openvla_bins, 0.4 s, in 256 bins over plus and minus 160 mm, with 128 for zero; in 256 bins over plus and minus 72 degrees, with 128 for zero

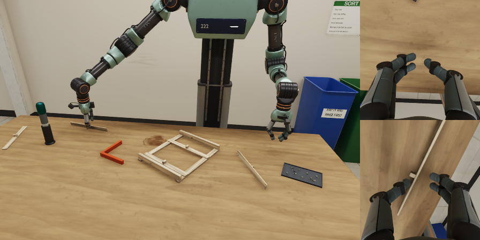R -508 13 1285, -6 76 64, -21 -64 74, 40, tips 0 -29 145, 12 28 147, -12 28 147. L 460 82 1087, 0 90 44, -99 -5 12, 16, tips 0 17 146, 12 -16 146, -12 -16 146. Base. Camera 605, 1 -90 -43

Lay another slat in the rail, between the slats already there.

130 130 134 128 128 128 81 128 128 128 128 128 128 128 128 128 128 128 128 128 128 128 33 128 128 128 128 128 128 128 128 128 128 128 128
